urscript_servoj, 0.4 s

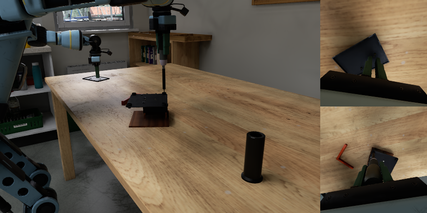R joints 122 41 -92 91 -85 92 50, 547 -232 243, 1 0 -100, 0 -100 0, 35. L joints 69 58 -48 73 -111 84 -12, 512 514 28, 0 0 -100, -32 -95 0, 10. Torso joints 427. Base. Camera 51 -1098 356, 46 83 -31, 87 -49 -2
servoj([2.1261, 0.7191, -1.6114, 1.5937, -1.4788, 1.6080, 0.8723]) # right
rq_move(175) # right
servoj([1.2026, 1.0189, -0.8442, 1.2727, -1.9409, 1.4702, -0.2091]) # left
rq_move(231) # left
set_torso([0.427])
set_base([0.000, 0.000, 0.0000])

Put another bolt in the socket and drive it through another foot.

servoj([2.1230, 0.7196, -1.6121, 1.5945, -1.4811, 1.6051, 0.8726]) # right
rq_move(255) # right
servoj([1.1912, 1.0104, -0.8511, 1.2550, -1.9449, 1.4476, -0.2443]) # left
set_base([0.000, 0.000, 0.0001])
